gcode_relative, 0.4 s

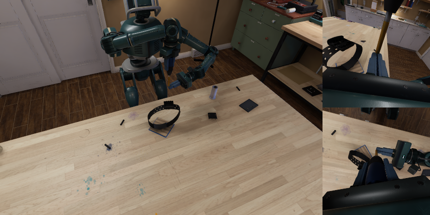R 431 24 1112, -1 -1 -100, -42 91 0, 38. L 432 35 965, 7 -98 -18, -100 -7 0, 2. Base. Camera 1219 -341 1691, -64 26 -72, 37 93 0

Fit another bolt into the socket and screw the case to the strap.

T1 G91 G1 X0.0 Y0.0 Z0.0 A0.0 B0.0 C0.0 S27.7
T2 G91 G1 X0.2 Y0.2 Z-0.5 A0.3 B-0.2 C0.0 S14.8
